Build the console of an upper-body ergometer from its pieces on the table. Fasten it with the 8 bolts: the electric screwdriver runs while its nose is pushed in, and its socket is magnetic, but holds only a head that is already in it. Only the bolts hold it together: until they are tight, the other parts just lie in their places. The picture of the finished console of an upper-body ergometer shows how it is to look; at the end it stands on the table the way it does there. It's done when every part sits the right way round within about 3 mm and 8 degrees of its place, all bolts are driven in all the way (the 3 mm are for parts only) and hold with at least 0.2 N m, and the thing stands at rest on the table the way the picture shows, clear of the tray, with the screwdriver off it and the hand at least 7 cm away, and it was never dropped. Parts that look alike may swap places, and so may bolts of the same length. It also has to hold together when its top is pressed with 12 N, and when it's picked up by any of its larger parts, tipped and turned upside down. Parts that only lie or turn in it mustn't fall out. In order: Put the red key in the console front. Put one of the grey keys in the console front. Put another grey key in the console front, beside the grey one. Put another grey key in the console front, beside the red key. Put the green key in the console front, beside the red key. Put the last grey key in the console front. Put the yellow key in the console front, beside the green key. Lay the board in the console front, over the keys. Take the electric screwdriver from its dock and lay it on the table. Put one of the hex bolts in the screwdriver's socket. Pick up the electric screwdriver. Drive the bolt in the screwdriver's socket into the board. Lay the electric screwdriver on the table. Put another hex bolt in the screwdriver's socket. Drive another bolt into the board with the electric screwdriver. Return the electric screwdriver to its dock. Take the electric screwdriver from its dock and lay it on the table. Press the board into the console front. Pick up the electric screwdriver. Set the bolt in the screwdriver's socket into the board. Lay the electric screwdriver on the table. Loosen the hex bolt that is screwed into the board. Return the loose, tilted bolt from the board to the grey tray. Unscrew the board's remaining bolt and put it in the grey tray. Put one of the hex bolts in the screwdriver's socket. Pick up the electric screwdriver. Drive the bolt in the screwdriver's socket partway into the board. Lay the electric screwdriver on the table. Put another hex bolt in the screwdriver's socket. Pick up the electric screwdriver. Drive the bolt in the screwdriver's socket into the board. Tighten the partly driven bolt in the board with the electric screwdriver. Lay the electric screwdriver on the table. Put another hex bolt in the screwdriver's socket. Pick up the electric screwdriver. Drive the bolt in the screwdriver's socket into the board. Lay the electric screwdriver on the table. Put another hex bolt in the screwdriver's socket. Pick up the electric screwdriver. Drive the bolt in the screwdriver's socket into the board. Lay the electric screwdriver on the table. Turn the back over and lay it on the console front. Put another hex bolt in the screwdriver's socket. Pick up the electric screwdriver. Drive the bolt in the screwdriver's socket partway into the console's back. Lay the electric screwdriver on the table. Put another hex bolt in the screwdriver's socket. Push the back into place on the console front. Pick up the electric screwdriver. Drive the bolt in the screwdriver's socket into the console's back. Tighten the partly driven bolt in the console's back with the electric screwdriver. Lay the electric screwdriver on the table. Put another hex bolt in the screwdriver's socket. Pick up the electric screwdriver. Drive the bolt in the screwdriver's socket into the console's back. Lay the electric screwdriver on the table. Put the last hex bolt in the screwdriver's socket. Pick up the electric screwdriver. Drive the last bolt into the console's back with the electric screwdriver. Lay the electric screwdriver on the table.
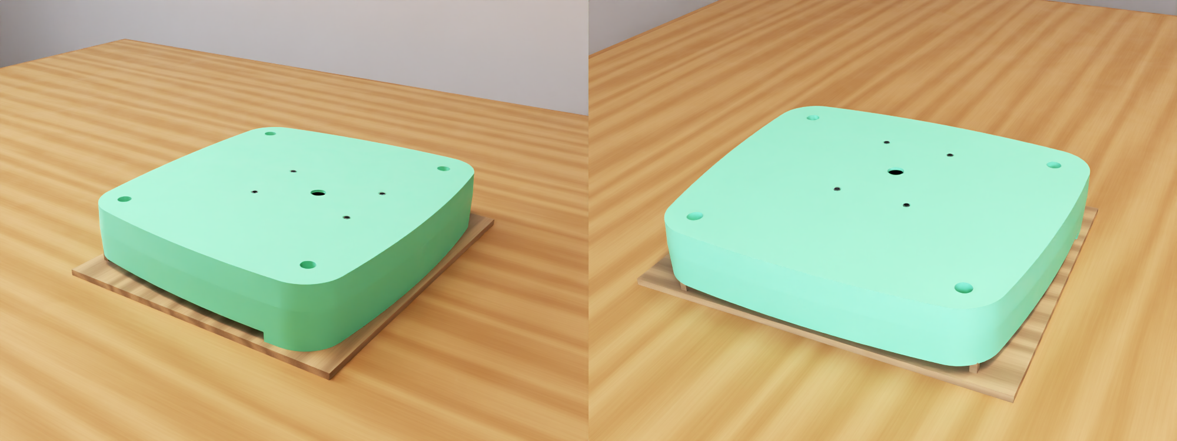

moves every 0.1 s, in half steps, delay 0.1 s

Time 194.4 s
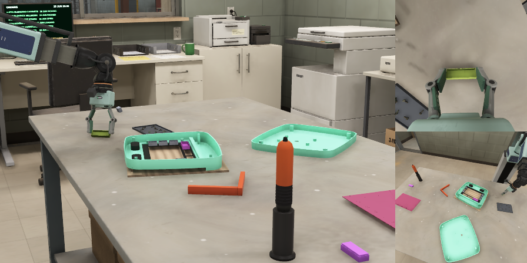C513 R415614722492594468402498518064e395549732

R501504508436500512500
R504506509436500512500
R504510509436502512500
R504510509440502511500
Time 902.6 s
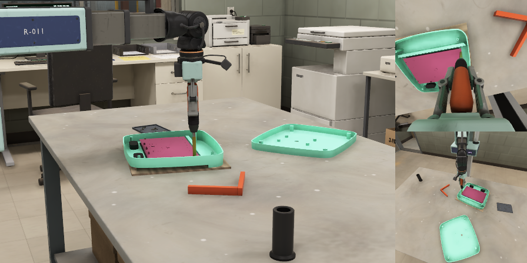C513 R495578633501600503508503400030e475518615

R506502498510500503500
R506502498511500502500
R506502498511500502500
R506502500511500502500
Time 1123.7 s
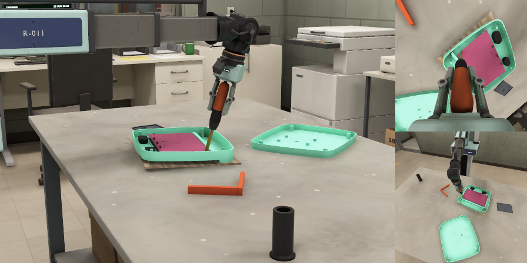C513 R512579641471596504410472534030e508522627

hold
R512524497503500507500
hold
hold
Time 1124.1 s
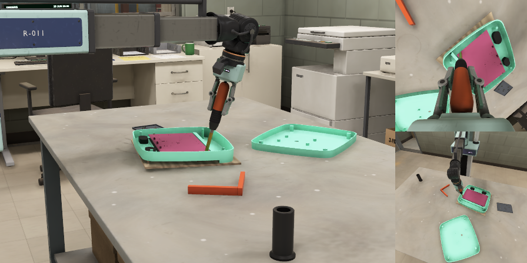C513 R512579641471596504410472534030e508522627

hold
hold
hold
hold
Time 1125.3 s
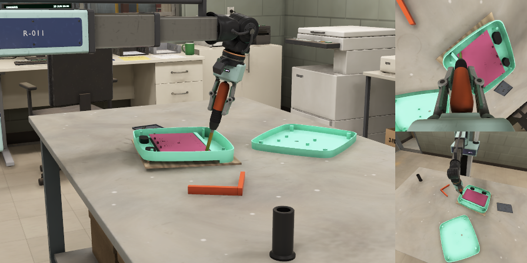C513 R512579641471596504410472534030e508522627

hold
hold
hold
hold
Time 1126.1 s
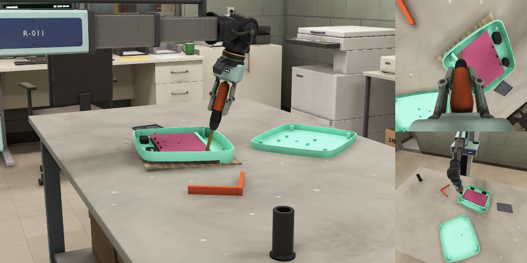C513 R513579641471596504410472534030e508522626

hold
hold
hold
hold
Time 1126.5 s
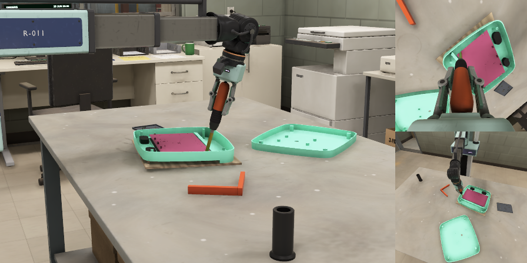C513 R513579641472596504410472534030e508522626

hold
hold
R510524498503502507500
R507524497502502506500
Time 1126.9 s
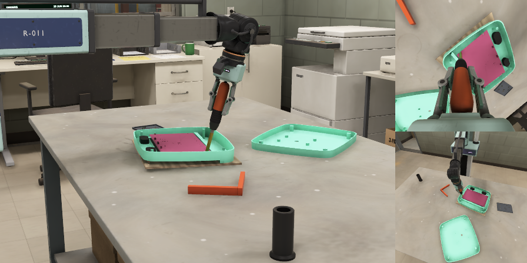C513 R513579641472596504410472534030e508522626

hold
R506524498504502505500
R506522498503502503500
R506522498
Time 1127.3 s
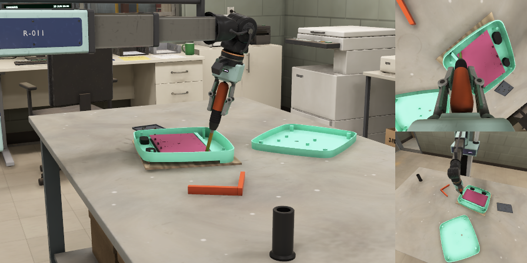C513 R512580641473596504410473534030e507522626

R506522498501500504500
R506524498
R506524498503500503500
R506522498501500504500
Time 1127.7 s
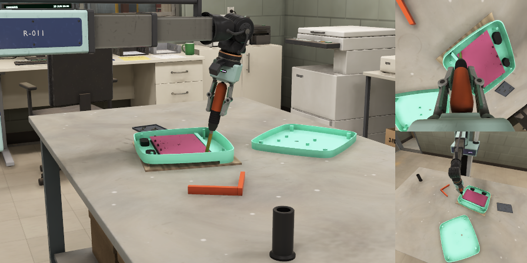C513 R511580641475597504409475534030e505522626

R506522498501502504500
R506522498501502502500
R506524498
hold
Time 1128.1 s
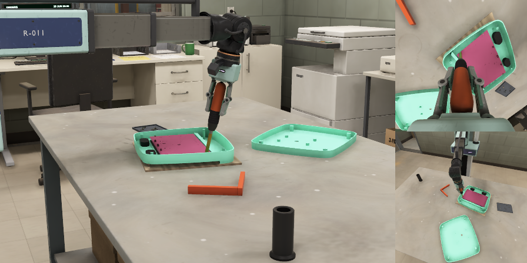C513 R511580641477597504409477534030e503522626

R506524498501500504500
hold
hold
hold
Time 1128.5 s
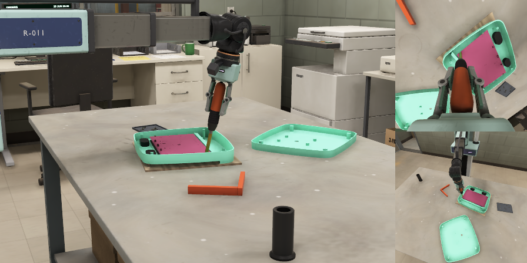C513 R511580641477597504409477534030e503521626

hold
hold
hold
hold
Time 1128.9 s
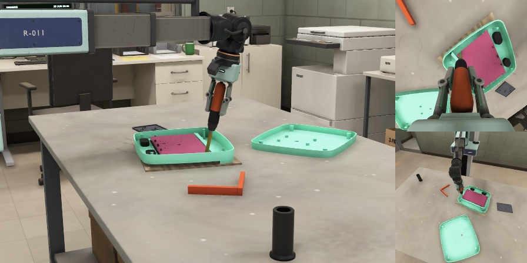C513 R511580641477597504409477534030e503521626

hold
hold
hold
hold
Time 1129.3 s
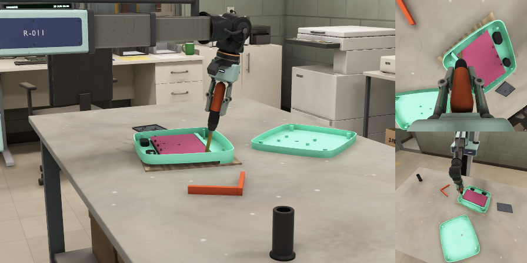C513 R511580641477597504409477534030e503521626

hold
hold
hold
hold
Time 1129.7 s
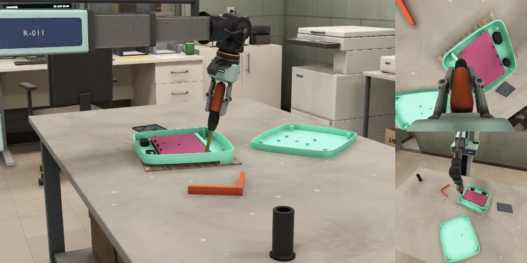C513 R511580641476597504409476534030e503521626

R506524498
hold
hold
hold
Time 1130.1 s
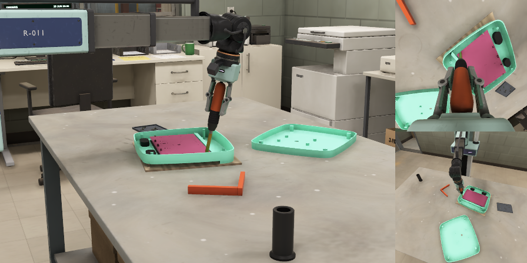C513 R511580641477597504409477534030e503521626

hold
hold
hold
hold
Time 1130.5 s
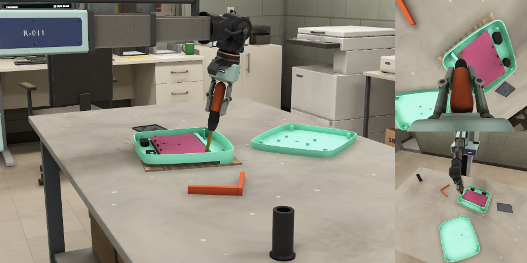C513 R511580641477597504409477534030e503521626

hold
hold
hold
hold
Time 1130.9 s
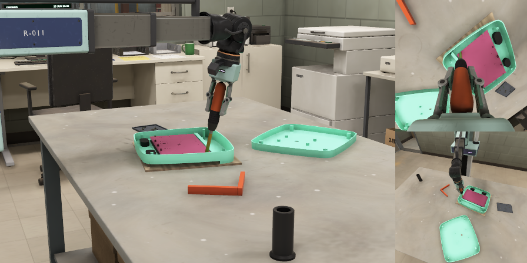C513 R511580641477597504409477534030e503521626

hold
hold
hold
hold
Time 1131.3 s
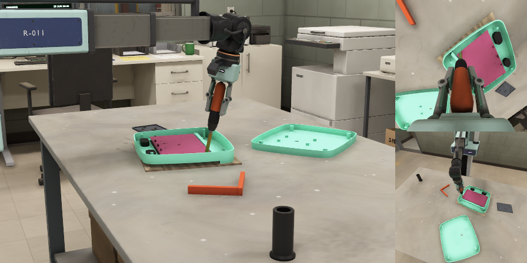C513 R511580641477597504409477534030e503521626

hold
hold
hold
hold
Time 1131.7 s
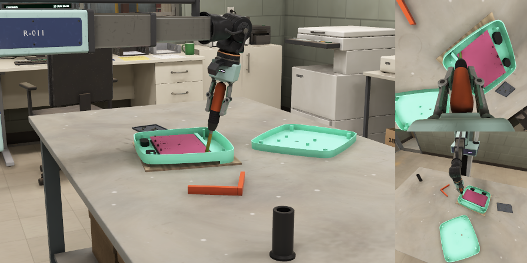C513 R511580641476597504409477534030e503521626

hold
hold
hold
hold
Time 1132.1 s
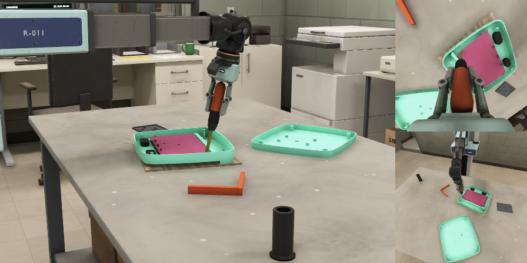C513 R511580641477597504409477534030e503521626

hold
hold
hold
hold
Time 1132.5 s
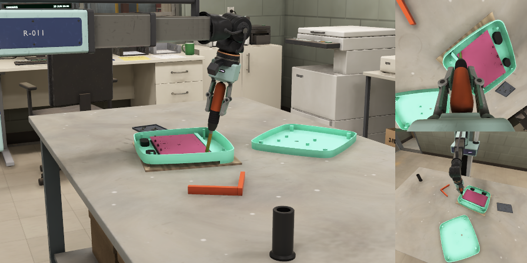C513 R511580641477597504409477534030e503521626

R506524500501496504500
R506524500501484504500
R507524502501474504500
R507522502501472504500
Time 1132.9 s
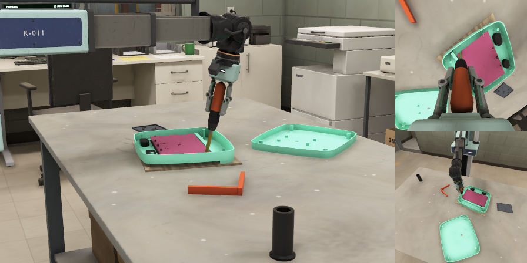C513 R511580641477597504407477529030e503521626

R507522502501472502500
R505522502499474503500
R508524503499474503500
R508524503497474503500
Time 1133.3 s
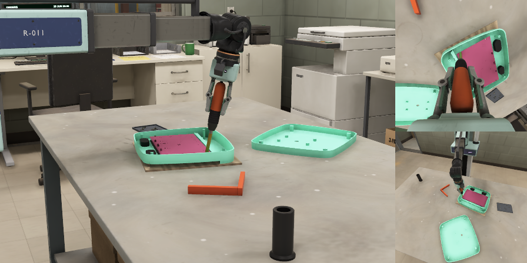C513 R511580641477597502404477514030e503521628

R505522502498474501500
R508524503498472501500
R508524503496470500500
R508524503496468500500
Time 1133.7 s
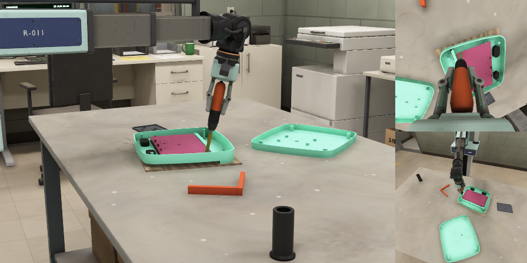C513 R511580642477597499403477498030e503521629

R508522503496472500500
hold
R509524501493490498500
hold
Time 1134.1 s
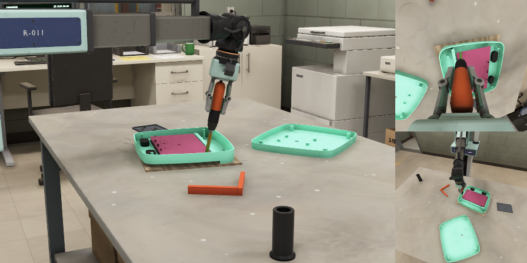C513 R511580643477597497404477485030e503521631

hold
hold
hold
hold
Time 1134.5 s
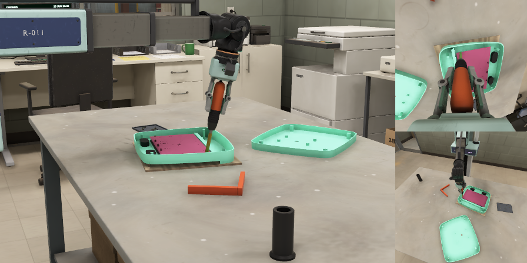C513 R511580643478597497404477484030e503521631

hold
hold
hold
hold
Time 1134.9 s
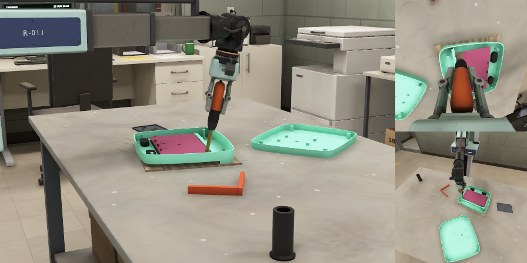C513 R511580643478597497404477484030e503521631

hold
hold
hold
hold
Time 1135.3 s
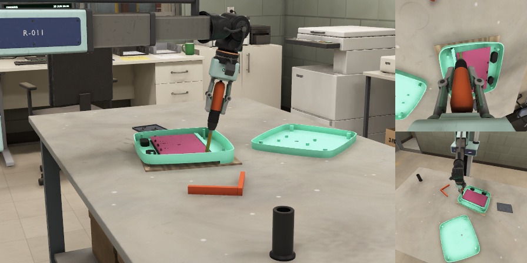C513 R511580643478597497404477484030e503521631

hold
hold
hold
hold
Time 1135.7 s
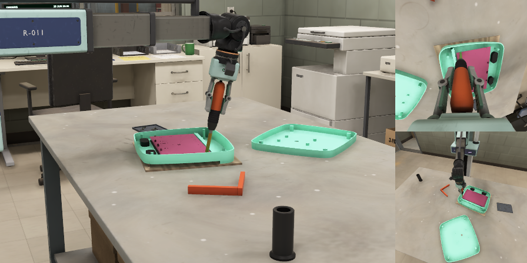C513 R511580643478597497404477484030e503521631

hold
hold
hold
hold
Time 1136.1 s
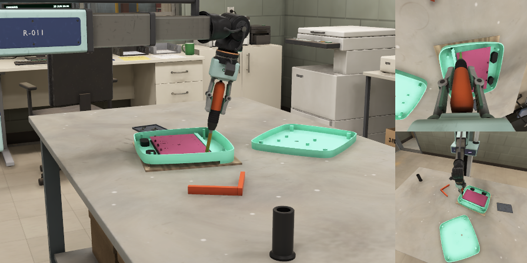C513 R511580643478597497404477484030e503521631

hold
hold
hold
hold
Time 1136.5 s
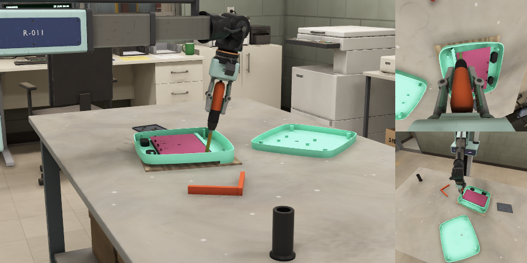C513 R511580643477597497404477484030e503521631

R508524499494498500500
R509524501496490500500
R508524503496482500500
R509524507494472500500
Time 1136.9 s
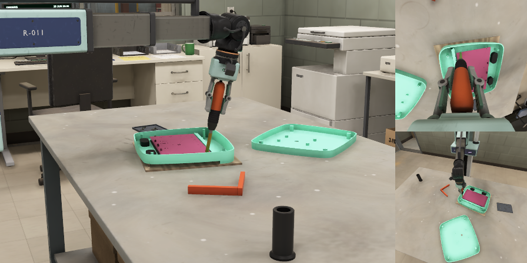C513 R511580643478597496404477481030e503521632

R508524510493468498500
R508524510495464498500
R508524510496466500500
R510524509496468500500
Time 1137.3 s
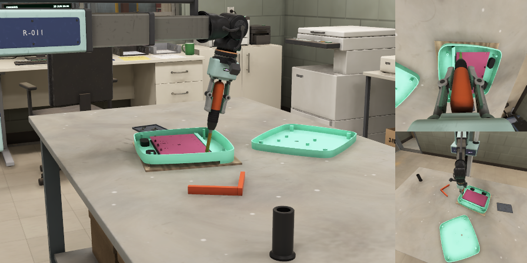C513 R511580644479597493409478464030e502521634

R510524509495474498500
R510524509495482498500
hold
hold
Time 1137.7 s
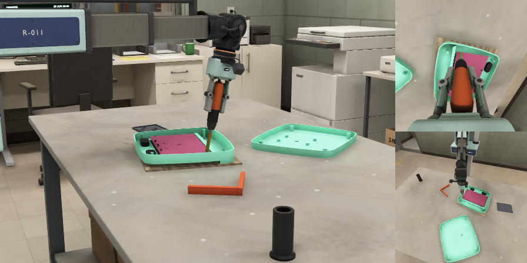C513 R511580645480598490415478452030e502521636

hold
hold
hold
R512524504
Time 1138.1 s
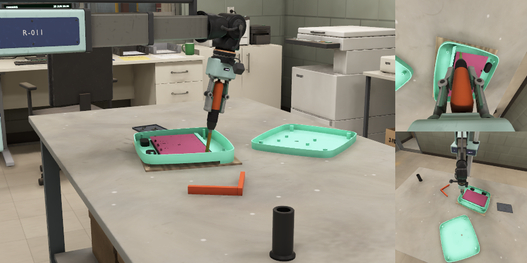C513 R510580645480598490415478452030e501521637

hold
hold
hold
hold
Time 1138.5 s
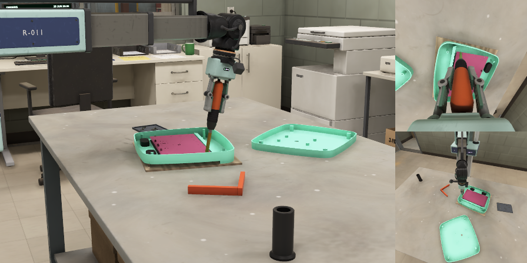C513 R510580646481598489415478452030e501521637

hold
hold
hold
hold
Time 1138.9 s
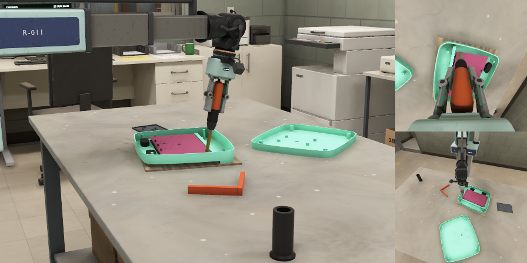C513 R510580646481598490415478452030e501521637

hold
hold
hold
hold
